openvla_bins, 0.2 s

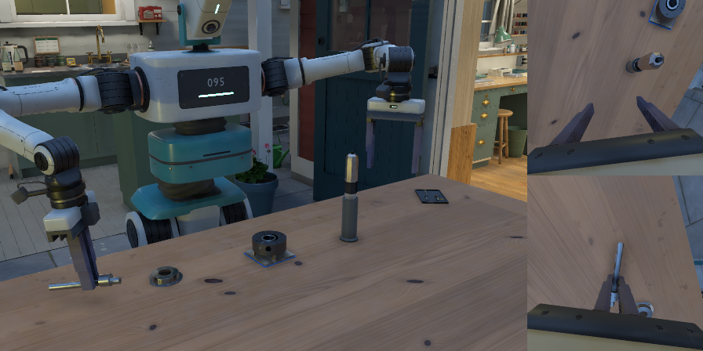R -342 207 985, 12 94 32, 5 -33 94, 13. L 323 -26 1255, 2 95 30, -89 -12 45, 100. Base. Camera 540, -1 -95 -30

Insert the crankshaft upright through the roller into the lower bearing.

142 124 135 123 94 98 0 127 128 129 128 131 129 120 128 128 128
